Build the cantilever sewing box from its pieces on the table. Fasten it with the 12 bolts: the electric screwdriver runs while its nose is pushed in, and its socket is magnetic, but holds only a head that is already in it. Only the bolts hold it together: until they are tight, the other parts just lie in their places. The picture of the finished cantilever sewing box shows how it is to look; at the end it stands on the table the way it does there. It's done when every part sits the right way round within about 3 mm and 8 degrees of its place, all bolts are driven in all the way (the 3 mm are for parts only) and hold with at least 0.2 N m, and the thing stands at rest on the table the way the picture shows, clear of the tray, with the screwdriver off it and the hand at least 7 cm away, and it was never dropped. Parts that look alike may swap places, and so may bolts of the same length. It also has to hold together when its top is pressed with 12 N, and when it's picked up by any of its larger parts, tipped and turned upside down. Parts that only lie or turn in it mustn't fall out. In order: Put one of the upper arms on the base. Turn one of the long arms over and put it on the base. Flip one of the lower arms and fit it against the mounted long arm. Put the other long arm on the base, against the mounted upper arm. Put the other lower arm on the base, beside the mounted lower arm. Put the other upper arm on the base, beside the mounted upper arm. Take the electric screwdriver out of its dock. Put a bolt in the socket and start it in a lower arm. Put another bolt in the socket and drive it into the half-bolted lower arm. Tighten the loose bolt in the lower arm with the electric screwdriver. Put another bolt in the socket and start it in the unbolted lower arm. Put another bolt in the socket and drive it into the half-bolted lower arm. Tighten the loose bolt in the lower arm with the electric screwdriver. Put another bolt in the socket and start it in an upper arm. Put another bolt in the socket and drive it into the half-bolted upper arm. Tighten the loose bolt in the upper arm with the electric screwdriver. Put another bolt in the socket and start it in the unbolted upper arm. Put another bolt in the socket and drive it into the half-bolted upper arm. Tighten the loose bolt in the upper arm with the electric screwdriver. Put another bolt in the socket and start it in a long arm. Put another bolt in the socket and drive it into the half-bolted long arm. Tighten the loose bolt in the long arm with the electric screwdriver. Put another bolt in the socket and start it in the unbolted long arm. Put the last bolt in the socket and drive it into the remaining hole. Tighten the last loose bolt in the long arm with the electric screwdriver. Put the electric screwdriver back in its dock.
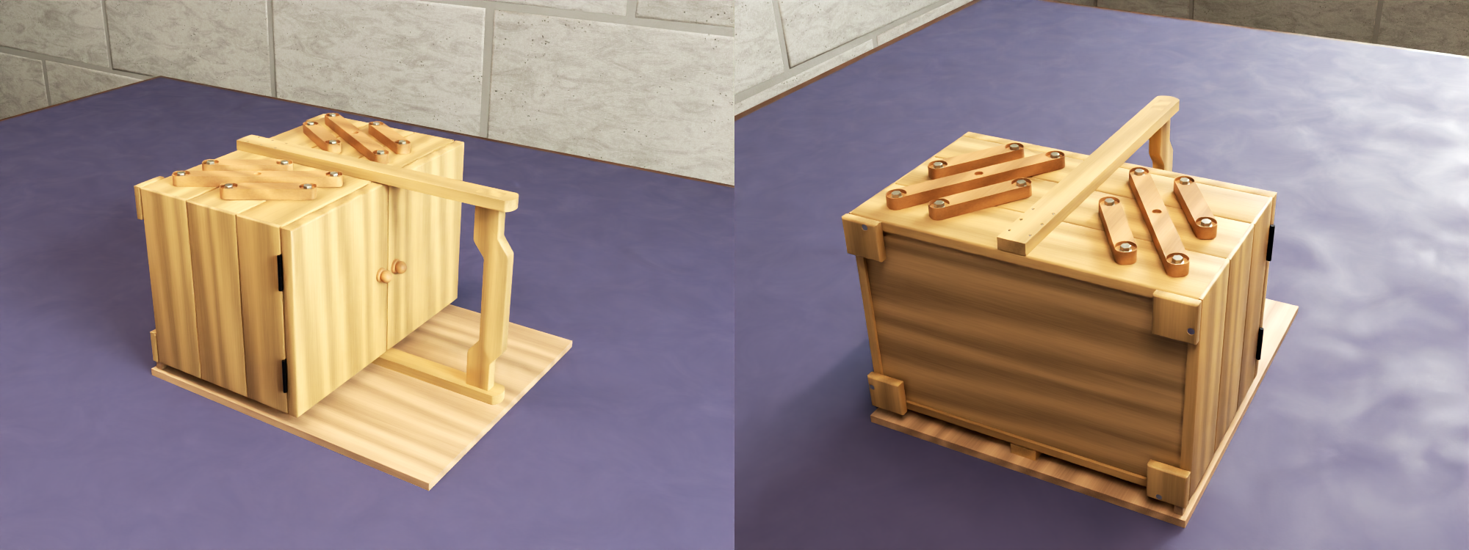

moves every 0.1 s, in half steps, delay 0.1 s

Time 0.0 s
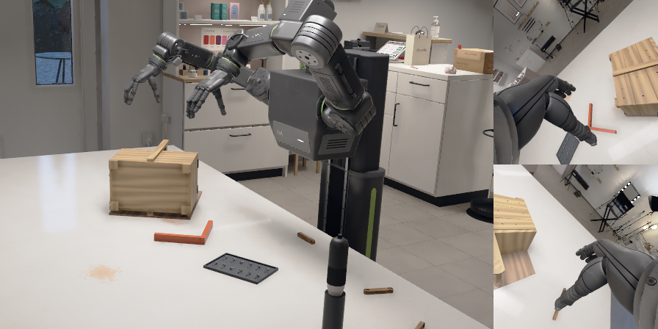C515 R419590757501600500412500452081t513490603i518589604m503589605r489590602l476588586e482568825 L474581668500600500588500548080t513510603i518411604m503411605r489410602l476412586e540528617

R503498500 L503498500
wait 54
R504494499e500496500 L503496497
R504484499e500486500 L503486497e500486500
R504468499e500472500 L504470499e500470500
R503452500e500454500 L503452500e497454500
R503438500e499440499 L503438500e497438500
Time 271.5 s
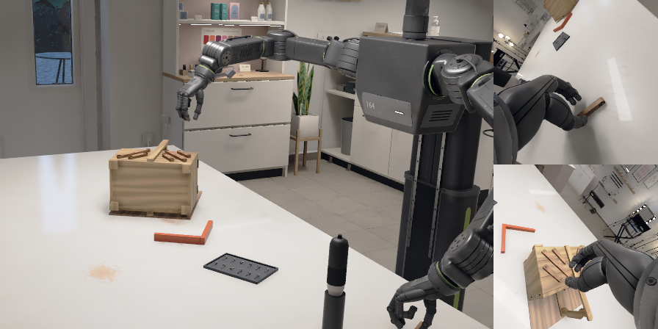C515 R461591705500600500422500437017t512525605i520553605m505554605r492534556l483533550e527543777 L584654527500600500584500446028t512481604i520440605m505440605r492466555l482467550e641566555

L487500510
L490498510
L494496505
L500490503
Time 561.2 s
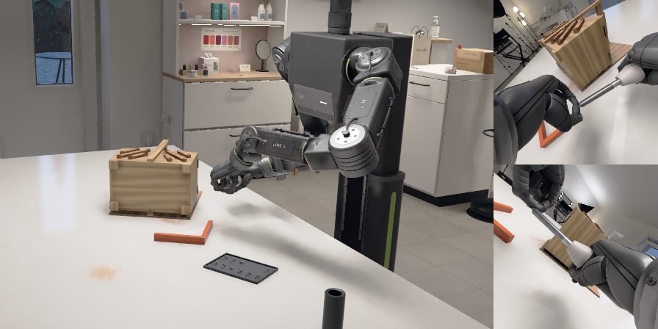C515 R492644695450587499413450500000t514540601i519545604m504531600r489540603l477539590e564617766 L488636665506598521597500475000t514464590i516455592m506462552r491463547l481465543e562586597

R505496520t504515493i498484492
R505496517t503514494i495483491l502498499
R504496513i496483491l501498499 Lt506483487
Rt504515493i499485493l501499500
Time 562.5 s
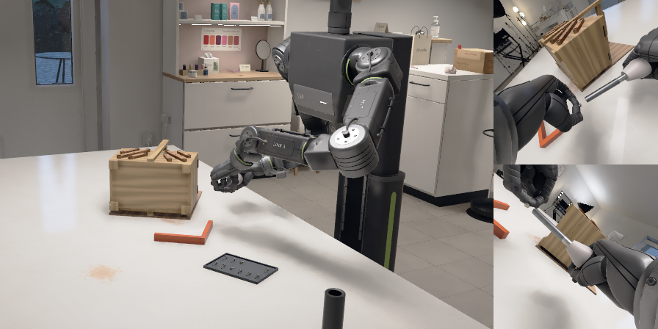C515 R492643698450587499413450501000t514541601i520545604m504532600r489540603l477539591e565616769 L488636665506598521597500475000t514464590i516455592m506462552r491463547l481465543e562586597

Rt505514493i497483491m500501501l505498498
Ri498484492
Ri500485493l503498499
Rm500500501l500501500
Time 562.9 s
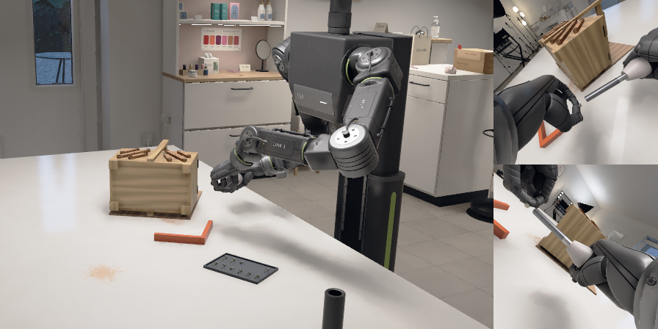C515 R492643698450587499413450501000t514541601i516546604m504532600r489540603l480538589e565616769 L488636665506598521597500475000t514464590i516455592m506462552r491463547l481465543e562586597

Rl499501500
Ri501485493l499501500
hold
Ri502486494l499500500
Rm500500499
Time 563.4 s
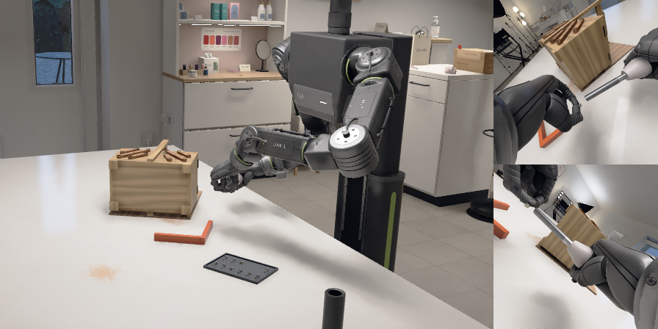C515 R492643698450587499413450501000t514541601i514547604m504532600r489540603l477539590e565616769 L488636665506598521597500475000t514464590i516455592m506462552r491463547l481465543e562586597

Rl499500500
Ri502485493
hold
Rt504514493 Li504516488
Rm500501501
Rl499499500
Rt504514494
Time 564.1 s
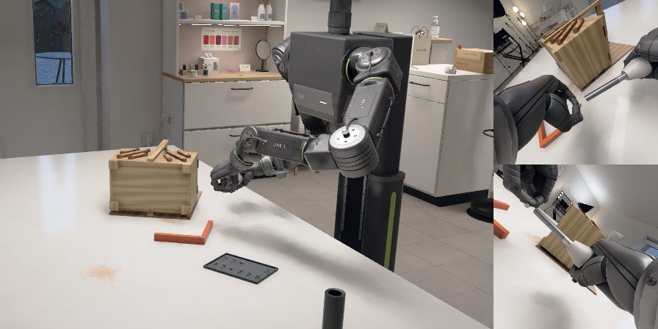C515 R492643698450587499413450501000t513541601i514547604m504532600r489540603l476541591e565616769 L488636665506598521597500475000t514465590i516455592m506462552r491463547l481465543e562586597

hold
Rl499499500
hold
Rt504515493
Rl499499500
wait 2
Rm500499500
hold
Ri502484493
hold
Rt503514493 Lt506483488
Ri497484492m500499499l500498500
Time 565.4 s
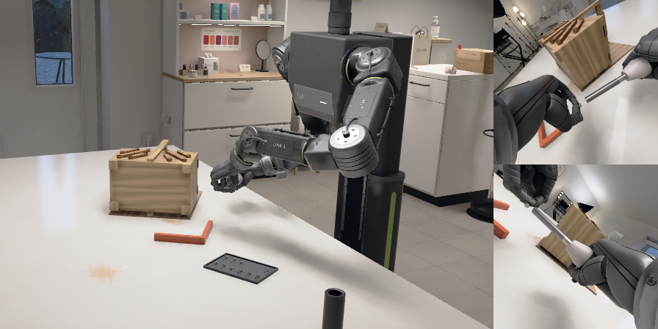C515 R492643698450587499413450501000t514541601i520545604m504532600r489540603l476541591e565616769 L488636665506598521597500475000t514465590i516455592m506462552r491463547l481465543e562586597

hold
R501498504t503513494l500497499
R503498509
R505498517l501497499
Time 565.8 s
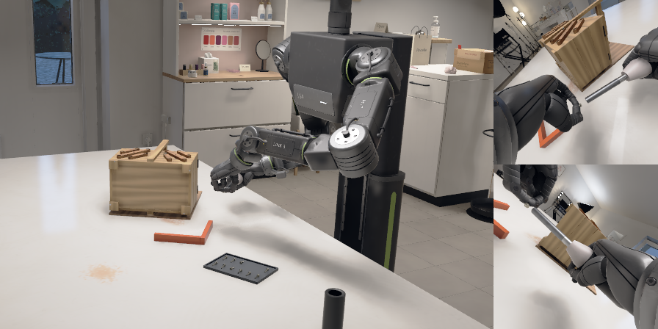C515 R492643699450587499413450501000t514541601i520545604m504531600r489540603l477540591e565616769 L488636665506598521597500475000t514465590i516455592m506462552r491463547l481465543e562586597

R508498523t503514494
R509498530
R509496533
R509498530e498492530
